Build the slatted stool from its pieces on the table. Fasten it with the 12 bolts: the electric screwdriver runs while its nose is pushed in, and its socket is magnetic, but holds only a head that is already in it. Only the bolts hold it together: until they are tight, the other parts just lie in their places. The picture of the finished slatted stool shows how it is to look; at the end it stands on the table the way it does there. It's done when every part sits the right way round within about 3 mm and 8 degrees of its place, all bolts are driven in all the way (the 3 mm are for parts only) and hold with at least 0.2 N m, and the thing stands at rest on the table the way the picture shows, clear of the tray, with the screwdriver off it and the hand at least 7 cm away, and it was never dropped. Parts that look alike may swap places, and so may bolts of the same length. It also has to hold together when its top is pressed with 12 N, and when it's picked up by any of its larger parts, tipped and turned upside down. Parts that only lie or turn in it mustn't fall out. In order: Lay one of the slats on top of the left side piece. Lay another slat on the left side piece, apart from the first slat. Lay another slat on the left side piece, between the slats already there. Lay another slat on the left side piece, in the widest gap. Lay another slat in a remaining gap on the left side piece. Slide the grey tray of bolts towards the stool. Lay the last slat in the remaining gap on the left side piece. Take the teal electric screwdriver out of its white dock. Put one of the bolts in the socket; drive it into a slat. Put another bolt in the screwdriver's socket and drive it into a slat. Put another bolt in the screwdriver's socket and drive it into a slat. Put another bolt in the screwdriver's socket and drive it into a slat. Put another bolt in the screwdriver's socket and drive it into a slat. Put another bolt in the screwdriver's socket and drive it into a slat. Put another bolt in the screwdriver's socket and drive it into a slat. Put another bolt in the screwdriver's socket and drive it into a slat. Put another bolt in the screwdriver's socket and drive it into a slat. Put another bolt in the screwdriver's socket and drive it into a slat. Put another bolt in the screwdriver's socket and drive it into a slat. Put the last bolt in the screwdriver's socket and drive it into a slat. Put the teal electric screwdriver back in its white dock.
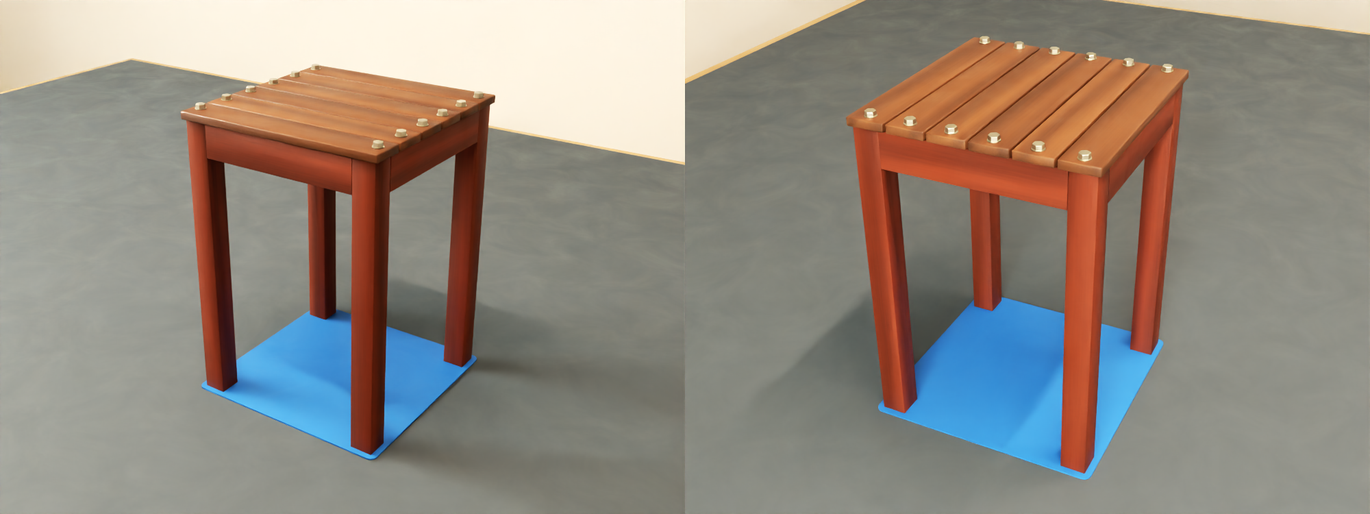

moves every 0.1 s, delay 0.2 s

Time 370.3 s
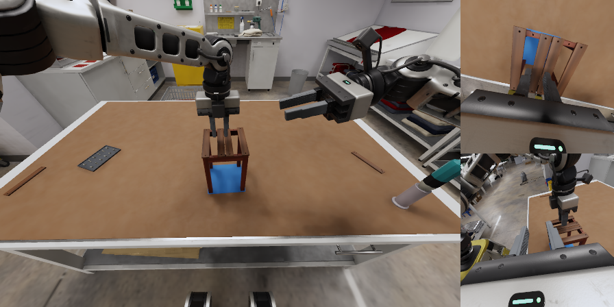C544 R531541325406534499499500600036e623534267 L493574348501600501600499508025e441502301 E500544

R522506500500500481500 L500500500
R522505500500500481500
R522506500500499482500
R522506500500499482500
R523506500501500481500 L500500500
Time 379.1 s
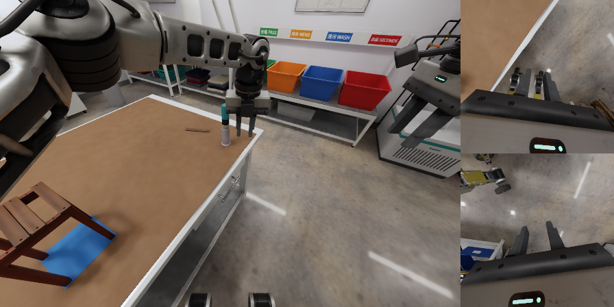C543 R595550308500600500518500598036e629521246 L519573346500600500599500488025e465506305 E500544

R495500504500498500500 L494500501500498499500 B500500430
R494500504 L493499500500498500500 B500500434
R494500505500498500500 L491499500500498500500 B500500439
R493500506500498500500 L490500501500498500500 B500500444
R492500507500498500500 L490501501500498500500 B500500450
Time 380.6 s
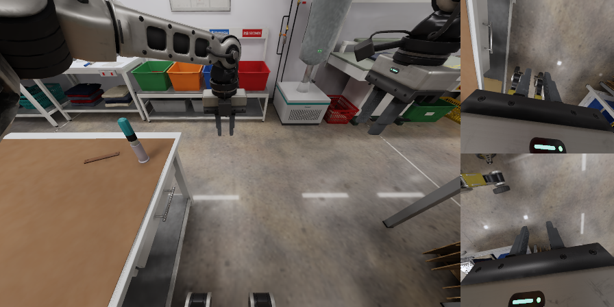C544 R581552324500600500499500600036e624519272 L500575347500600500600500507025e447504301 E500544

R498502505500499500500 L497502502 B548500500
B556500500
B560500501
B559500500
L500500500 B554500500
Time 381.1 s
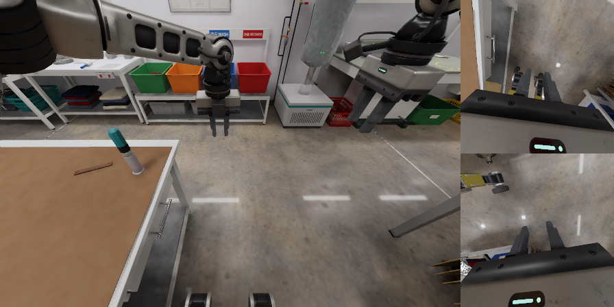C544 R573550336500600501498499600036e617516282 L491573357500600501600500508025e439501310 E500544

R500499499 B545500500
B533500500
B518500500
hold
hold
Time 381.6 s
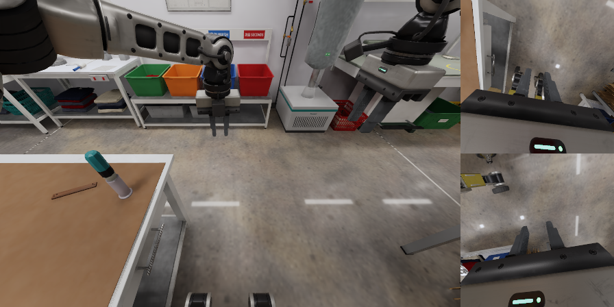C544 R575547328500600500499500600036e618513273 L493570351500600500600500507025e440498304 E500544

hold
hold
hold
hold
hold
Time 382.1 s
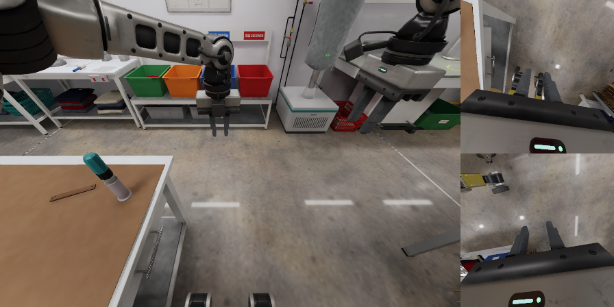C544 R575552325500600500498500600036e619519271 L493576347500600500600500507025e441504300 E500544

hold
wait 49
L497500500500501500504
L491499499500502500500
L482498498500503500500
L471496497500506500500
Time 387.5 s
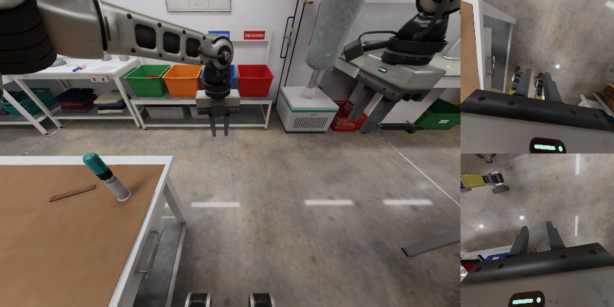C544 R575552324500600500498500600036e619519271 L492576346500600500600500506029e439503299 E500544

L460495496500509500500
L452494495500510500500
L448494494500511500503
L447495494500511500500
L447495494500511501503
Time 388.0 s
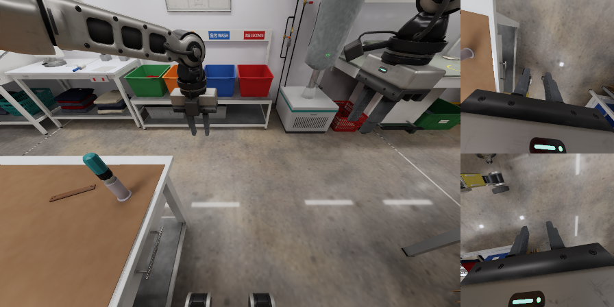C544 R575552324500600500498500600036e619519271 L470573344501600501600499490031e420501294 E500544

L447494494499511501500e465500479
L446492494499512500500
L446493494499512500500e463511477
L446493494500511500505
L446494494500511501500
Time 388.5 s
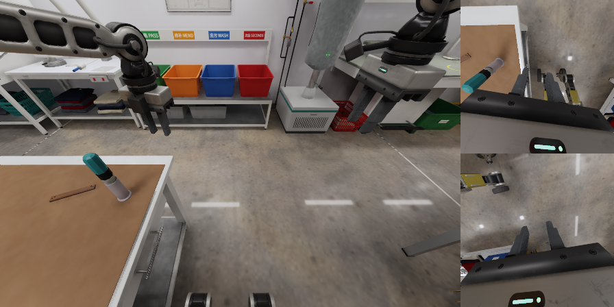C544 R575552324500600500498500600036e619519270 L444570341501600500596499471034e400504282 E500544

L447493494500511501500
L447492494500511501500
L447492495500511500504
L446494495500512500500
L447498494500512501500
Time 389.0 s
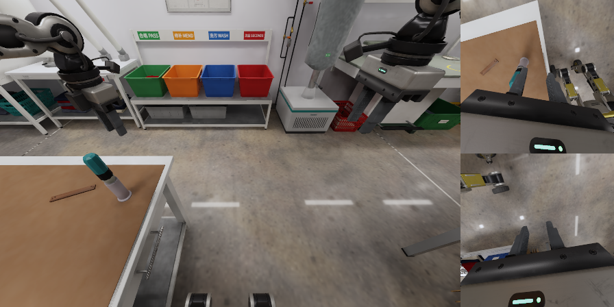C544 R575553324500600500498500600036e619519271 L415566338500600501588500452043e386510270 E500544

L451505494499511501500
L455514495499511500503
L460526496500512500500
L464534496500512501500
L468540496500511501500
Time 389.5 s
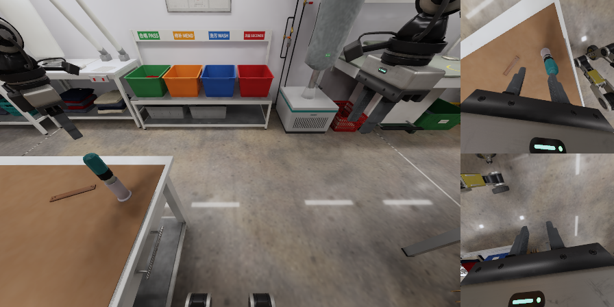C544 R575553324500600500498500600036e619519271 L389569335501600500575499434046e380516263 E500544

L470543496500511500500
L471545496500511500500
L472545496501512500500
L472545497501512500500
L472545497500511501500
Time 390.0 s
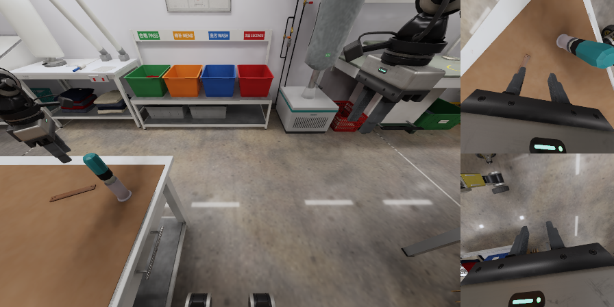C544 R575553324500600501498499600036e619519270 L372592333501600499560499420046e378525262 E500544

L473543497500510501500
L476538497501509500500
L481530498501508500500
L487520499500506501500
L494509500
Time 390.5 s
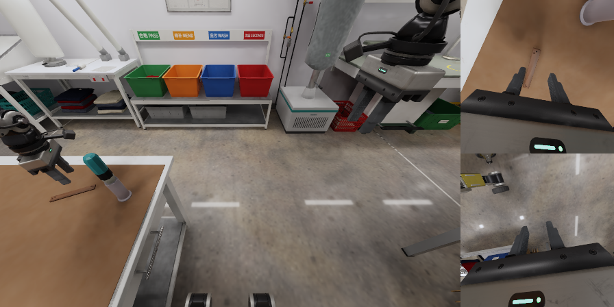C544 R575553324500600501498499600036e619519270 L358614331501600500544500410046e381534268 E500544

hold
hold
hold
hold
hold
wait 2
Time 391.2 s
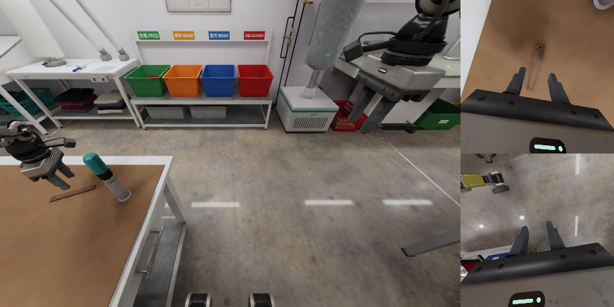C544 R575553324500600500498500600036e619519270 L356618331500600500540500408046e381536269 E500544

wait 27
L500502500
L500509502
L500520503
L500529503
L501532502
L502527501
L501516500
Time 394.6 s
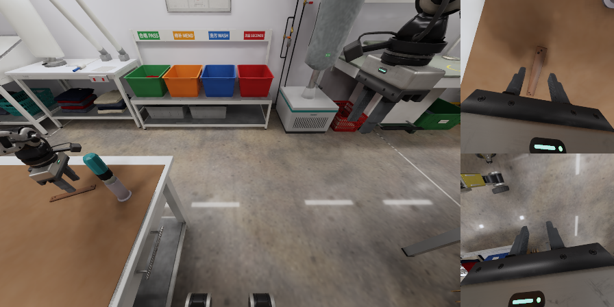C544 R575553324500600500498500600036e619519271 L356629332500600499540500408046e385543274 E500544

L500506500
hold
hold
hold
hold
hold
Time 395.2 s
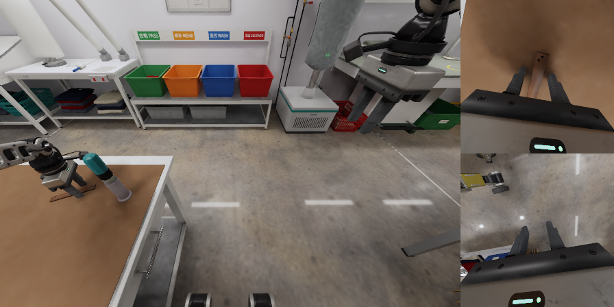C544 R575553324500600500498500600036e619519271 L356633332500600500540500408046e387546275 E500544

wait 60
L500500500500500500497
hold
L500500500500500500497
hold
L500500500500500500497
hold
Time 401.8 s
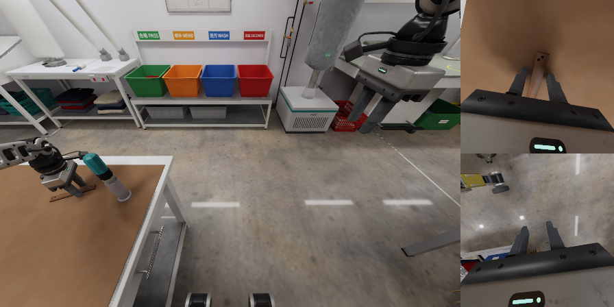C544 R575553324500600500498500600036e619519271 L356633332500600500540500408040e387546275 E500544

L500500500500500500497
hold
L500500500500500500497
hold
L500500500500500500497
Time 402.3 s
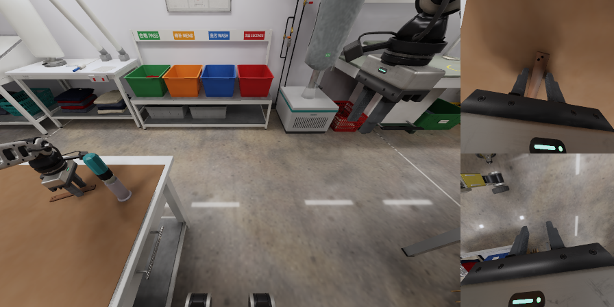C544 R575553324500600500498500600036e619519271 L356633332500600500540500408031e387546275 E500544

hold
L500500500500500500497
hold
L500500500500500500497
hold
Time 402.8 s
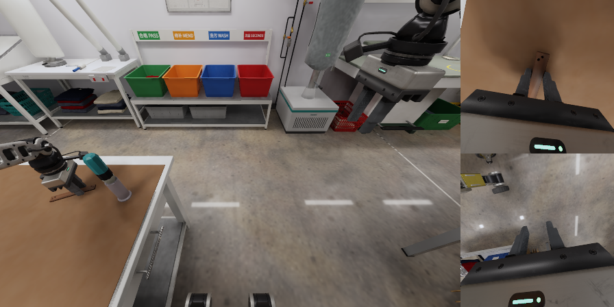C544 R575553324500600500498500600036e619519271 L356633332500600500540500408022e387546275 E500544

L500500500500500500497
hold
L500500500500500500497
L500499500
L500497500500500500497
L500495500
L501492500
L501490499
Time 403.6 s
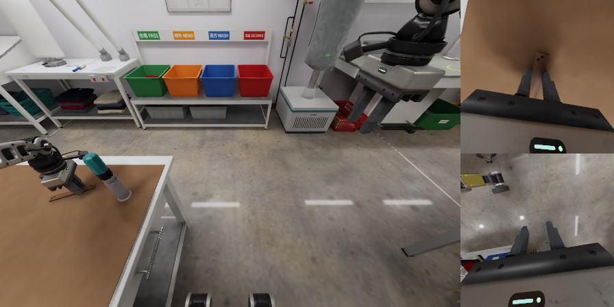C544 R575553324500600500498500600036e619519270 L356632332500600500540500408022e386545275 E500544

L499488499
L499484499
L499479500
L499474500
L500470500
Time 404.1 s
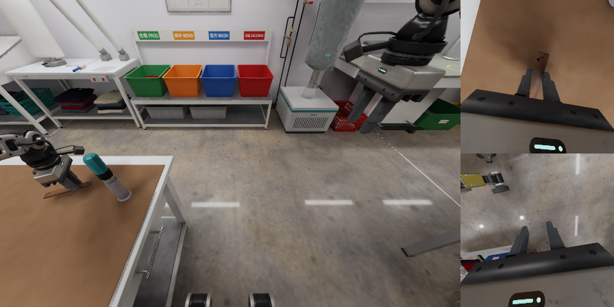C544 R575553324500600500498500600036e619519271 L356624332500600500540500408022e383540272 E500544

L500471500
L500475500
L500485500
hold
hold
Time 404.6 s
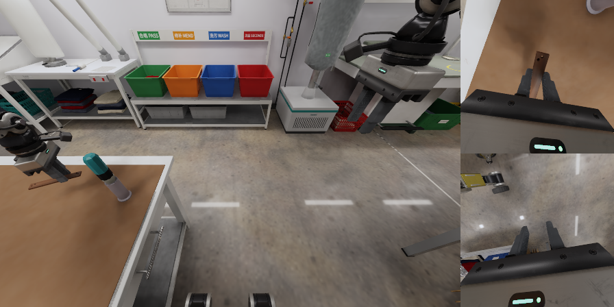C544 R575553324500600500498500600036e619519271 L356611332500600500540500408022e381533268 E500544

hold
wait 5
B494500500
B482500500
B468500500
L500498498 B455500500
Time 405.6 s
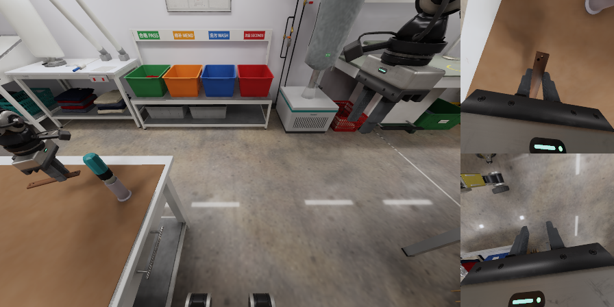C544 R575553322500600500498500600036e619519267 L356611329500600499540499408022e381533265 E500544

B445500500
B440500500
B439500501
B442500501
B449500500
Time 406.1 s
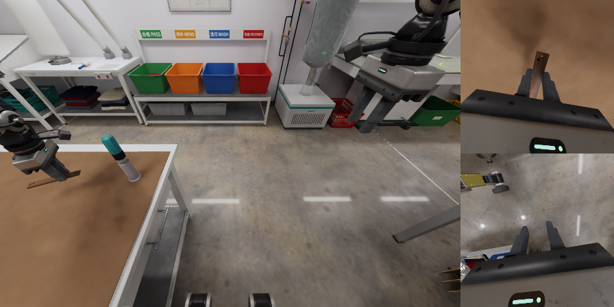C545 R572550314500600500498500600036e616516261 L353608321500600500540500409022e378531257 E500544

B459500500
B472500500
B486500500
L500501501 B497500502
R498501504 L498501498 B501500507
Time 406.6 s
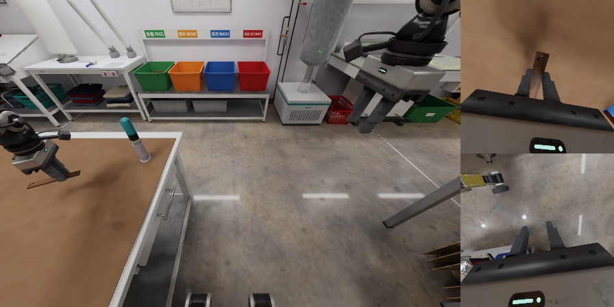C545 R573548319500600501498499600036e616515266 L354606327500600500540500408022e378529263 E500544

R494500505500498500500 L494501492500498500500 B501500514
R490500505500497500500 L490500487500497500500 B500500521
R489500506500497500500 L488500485500497499500 B500500528
R489500508500497500500 L488500484500497499500 B500500534
R488500508500497500500 L489500484500497500500 B499500540
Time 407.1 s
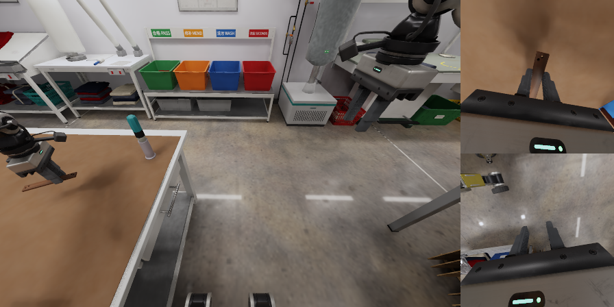C544 R566547328500600500493500600036e611513278 L347605325500600500545500411022e373527260 E500544

R488499507500497500500 L489500485500497500500 B499500546
R489500506500497500500 L490500485500497500500 B500500552
R489500506500497500500 L491500486500498500500 B500500557
R490500506 L491500486500498500500 B500500562
R490500505501498500500 L491500486500498500500 B500500567
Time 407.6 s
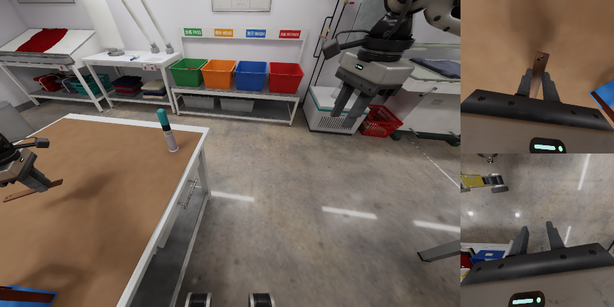C544 R558551333500600500486500599036e605515286 L340609315500600500551500414022e370531250 E500544

R491500504501498500500 L492500488500498500500 B500500571
R492500504500498500500 L493500489500498500500 B500500574
R493500504500498500500 L494500490500498500500 B500500577
R494500503500498500500 L495500491500498500500 B500500580
R494500503 L496500492500498500500 B500500583
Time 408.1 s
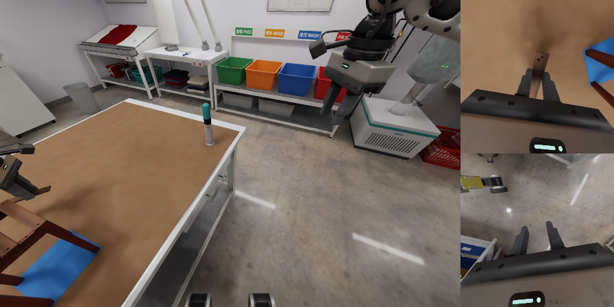C544 R554552336500600500481500598036e602516291 L337609306500600500555500417022e370532241 E500544

R495500502500499500500 L496500493 B500500584
R496500502 L497500495 B500500585
R498499501500499500500 L498500497 B500500585
R499500501 L499500497500499500500 B500500586
R499500500 B500500585
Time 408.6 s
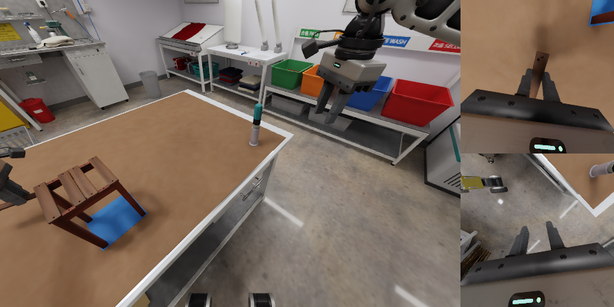C544 R546552341500600500477500597036e596516298 L331610301500600500559500419022e367533238 E500544

R500500499 L500500500 B500500584
R502500499 L501500502 B500500582
R503500499 L502500503499501500500 B500500580
R503500498501501500500 L503500505 B500500577
R504500498 L503500506500501500500 B500500574
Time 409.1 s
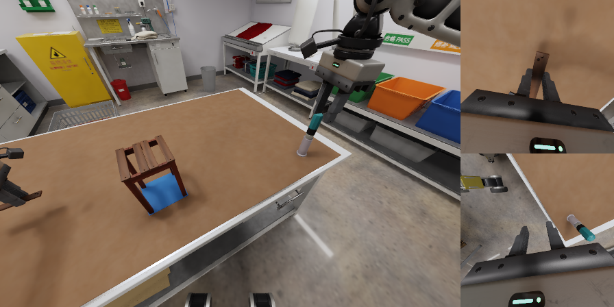C544 R547553338500600500477500597036e596516294 L331610299500600500559500419022e366533237 E500544

R506499497500502500500 L504500507 B500500570
R507500497 L505500508500502500500 B500500566
R507500496500502500500 L506499510 B500500562
R507500496500502500500 L507499511500502501500 B500500557
R508500495500502500500 L507500512500502501500 B500500552
